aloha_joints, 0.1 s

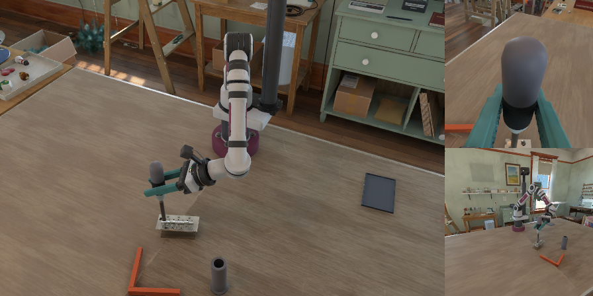R joints -25 40 100 -95 89 -68, 453 -26 964, 31 -85 -43, -94 -33 -1, 34. Camera 989 457 1718, -66 -34 -67, -45 89 -1
[-0.444, 0.692, 1.743, -1.656, 1.546, -1.184, 0.43]

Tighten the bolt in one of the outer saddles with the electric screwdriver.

[-0.440, 0.713, 1.719, -1.659, 1.540, -1.184, 0.00]
